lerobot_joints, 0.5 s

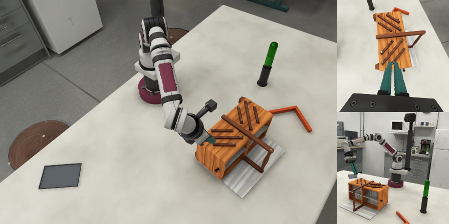R joints 39 43 68 -2 101 33, 422 -190 207, 14 50 -85, 95 -32 -4, 6. Camera 645 -603 921, -44 45 -78, 77 64 -6
{"j1.pos": 38.9, "j2.pos": 43.3, "j3.pos": 67.9, "j4.pos": -1.9, "j5.pos": 100.6, "j6.pos": 32.5, "grip.pos": 8}

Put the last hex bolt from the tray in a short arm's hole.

{"j1.pos": 33.7, "j2.pos": 47.0, "j3.pos": 72.5, "j4.pos": 9.1, "j5.pos": 102.7, "j6.pos": 20.5, "grip.pos": 4}
